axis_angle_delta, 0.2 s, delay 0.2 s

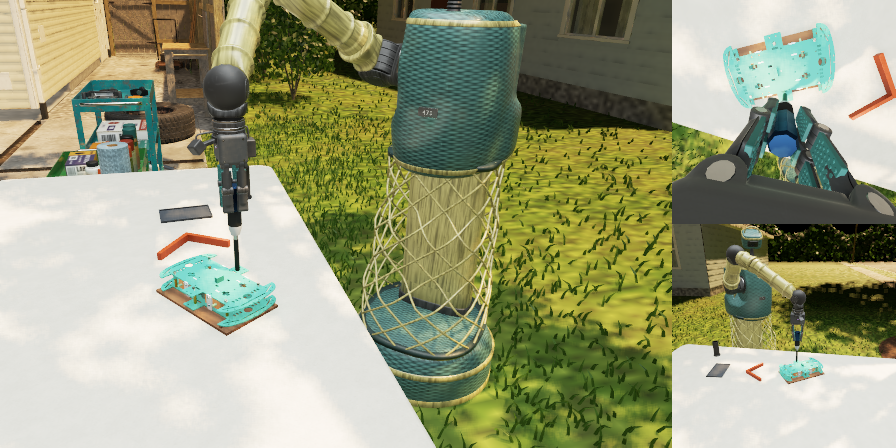R 908 -170 213, 0 1 -100, -65 -76 0, 26. Base. Camera 1685 487 599, -81 -43 -40, -48 88 3

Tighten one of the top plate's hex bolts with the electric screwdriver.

position: 0.0 0.0 -0.7; rotation: -0.48 0.33 -0.81 0.3; gripper: 0.0
